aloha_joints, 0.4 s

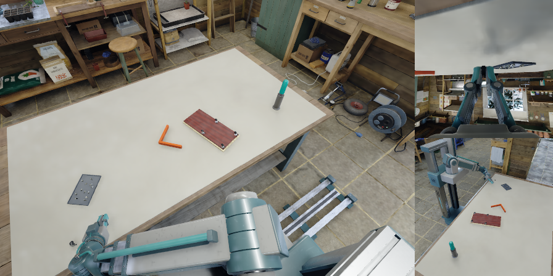R joints -62 63 33 24 -60 -63 -76, 448 363 43, 78 -19 -60, 24 97 -1, 7. Torso joints 680. Base. Camera 18 130 902, 51 -33 -79, -54 -84 0
[-1.076, 1.107, 0.033, 0.024, -1.046, -1.100, -1.323, 0.07, 0.680, 0.000, 0.000, 0.000]

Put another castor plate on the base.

[-1.066, 1.122, 0.031, 0.022, -1.036, -1.105, -1.326, 0.00, 0.680, 0.000, 0.000, 0.000]
